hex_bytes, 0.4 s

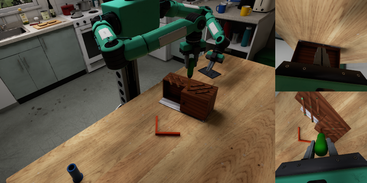R 224 457 770, 0 100 0, 97 0 23, 34. L 422 662 1026, -50 72 -48, 73 4 -69, 2. Base. Camera 1544, -6 61 79, 100 10 0

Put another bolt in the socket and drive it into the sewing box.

8017FF7EF800800800FF05299878B88574B0878FFF800800800
